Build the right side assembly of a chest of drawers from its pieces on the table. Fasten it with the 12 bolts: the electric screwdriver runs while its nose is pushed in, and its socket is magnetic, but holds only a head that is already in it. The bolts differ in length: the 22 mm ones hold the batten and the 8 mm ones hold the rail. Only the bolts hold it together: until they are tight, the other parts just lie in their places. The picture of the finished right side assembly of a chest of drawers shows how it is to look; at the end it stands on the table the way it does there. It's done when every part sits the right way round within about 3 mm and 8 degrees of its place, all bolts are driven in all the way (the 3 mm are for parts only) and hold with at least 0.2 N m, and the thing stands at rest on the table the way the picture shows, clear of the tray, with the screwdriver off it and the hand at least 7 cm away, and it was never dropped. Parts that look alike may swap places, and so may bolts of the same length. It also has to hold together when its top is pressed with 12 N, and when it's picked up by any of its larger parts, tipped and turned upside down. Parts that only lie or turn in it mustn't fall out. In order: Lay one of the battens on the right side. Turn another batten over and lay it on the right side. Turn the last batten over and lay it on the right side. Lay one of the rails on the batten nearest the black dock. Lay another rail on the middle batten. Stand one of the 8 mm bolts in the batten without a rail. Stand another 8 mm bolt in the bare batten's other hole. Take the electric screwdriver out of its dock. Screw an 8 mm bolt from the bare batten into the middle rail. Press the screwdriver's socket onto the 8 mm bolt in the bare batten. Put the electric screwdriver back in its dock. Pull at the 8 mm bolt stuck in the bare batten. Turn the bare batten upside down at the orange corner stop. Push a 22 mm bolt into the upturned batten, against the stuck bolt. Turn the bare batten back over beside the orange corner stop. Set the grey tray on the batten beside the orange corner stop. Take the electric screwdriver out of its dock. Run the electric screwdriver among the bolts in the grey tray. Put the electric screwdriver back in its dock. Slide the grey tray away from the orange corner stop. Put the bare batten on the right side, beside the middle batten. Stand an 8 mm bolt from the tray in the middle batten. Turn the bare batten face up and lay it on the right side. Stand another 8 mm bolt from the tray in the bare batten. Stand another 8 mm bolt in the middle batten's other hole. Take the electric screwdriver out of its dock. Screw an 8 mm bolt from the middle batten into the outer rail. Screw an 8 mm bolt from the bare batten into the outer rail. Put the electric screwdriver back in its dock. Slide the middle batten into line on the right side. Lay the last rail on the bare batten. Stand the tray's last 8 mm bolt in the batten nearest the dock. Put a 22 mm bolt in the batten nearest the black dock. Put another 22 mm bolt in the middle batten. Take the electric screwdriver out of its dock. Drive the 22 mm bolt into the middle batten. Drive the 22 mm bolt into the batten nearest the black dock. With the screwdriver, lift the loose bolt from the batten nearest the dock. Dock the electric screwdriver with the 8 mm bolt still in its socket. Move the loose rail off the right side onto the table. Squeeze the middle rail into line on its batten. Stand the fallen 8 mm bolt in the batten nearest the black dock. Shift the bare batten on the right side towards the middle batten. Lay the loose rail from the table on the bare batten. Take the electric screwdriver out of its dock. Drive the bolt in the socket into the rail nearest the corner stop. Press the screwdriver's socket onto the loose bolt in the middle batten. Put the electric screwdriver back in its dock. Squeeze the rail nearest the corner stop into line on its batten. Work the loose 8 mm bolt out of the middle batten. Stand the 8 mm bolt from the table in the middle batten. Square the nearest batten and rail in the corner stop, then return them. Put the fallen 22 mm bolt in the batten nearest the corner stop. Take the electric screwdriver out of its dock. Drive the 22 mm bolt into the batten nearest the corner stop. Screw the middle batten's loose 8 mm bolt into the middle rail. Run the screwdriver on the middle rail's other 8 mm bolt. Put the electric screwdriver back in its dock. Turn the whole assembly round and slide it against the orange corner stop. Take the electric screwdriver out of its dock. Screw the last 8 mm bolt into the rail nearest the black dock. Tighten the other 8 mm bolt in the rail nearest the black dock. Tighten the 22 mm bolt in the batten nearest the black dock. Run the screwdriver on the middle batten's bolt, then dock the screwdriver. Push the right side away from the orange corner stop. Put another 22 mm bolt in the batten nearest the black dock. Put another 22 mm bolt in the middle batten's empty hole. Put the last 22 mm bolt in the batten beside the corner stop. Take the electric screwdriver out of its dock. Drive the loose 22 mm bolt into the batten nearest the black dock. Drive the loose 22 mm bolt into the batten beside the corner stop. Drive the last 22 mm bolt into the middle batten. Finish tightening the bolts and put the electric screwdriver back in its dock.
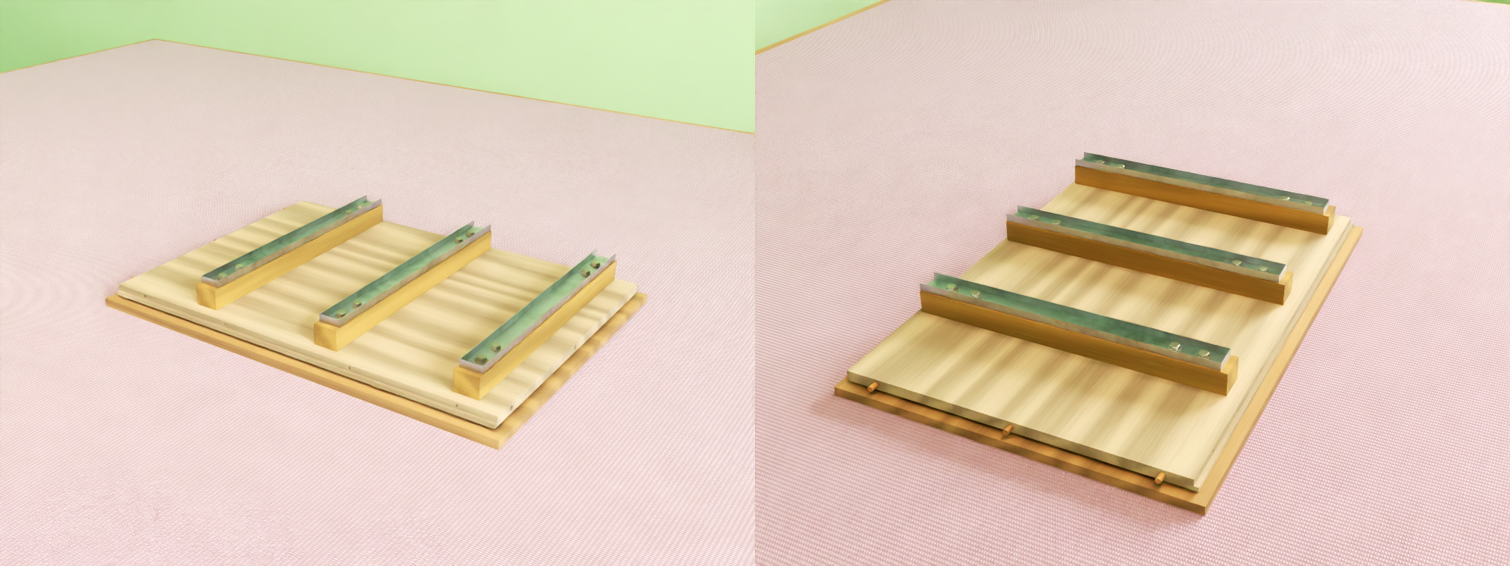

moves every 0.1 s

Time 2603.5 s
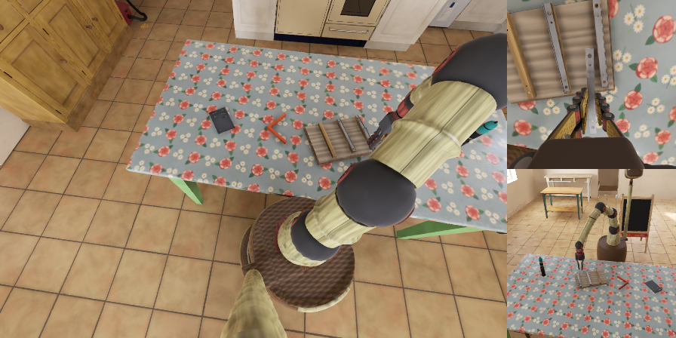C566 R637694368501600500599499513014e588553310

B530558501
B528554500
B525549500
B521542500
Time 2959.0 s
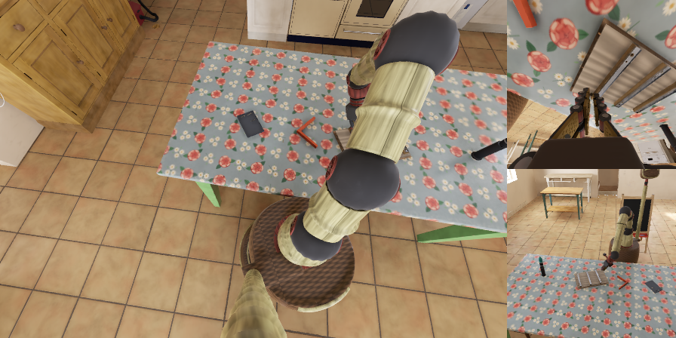C566 R620690372530589466575501566006e569555326

R549497487518500516500
R549497487518500516500
R550497486518500516500
R549499485517500515500
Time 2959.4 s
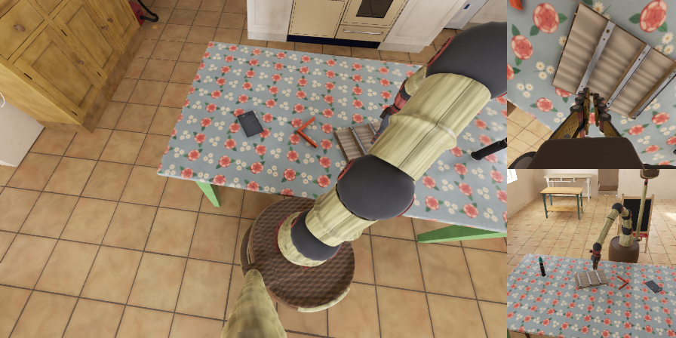C566 R641689367506599490574502567006e585552313

R545502486516500514500
R537505489514500512500
R527509492511500509500
R518512494507500506500
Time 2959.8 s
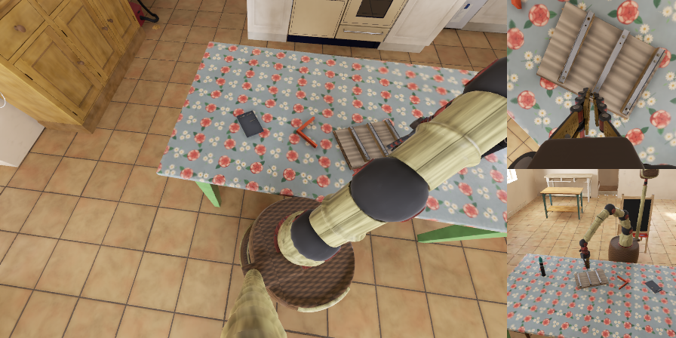C566 R657692362487599510574503567006e600558307

R508512497504500502500
R502510498
R499507499
R499505499500500500500
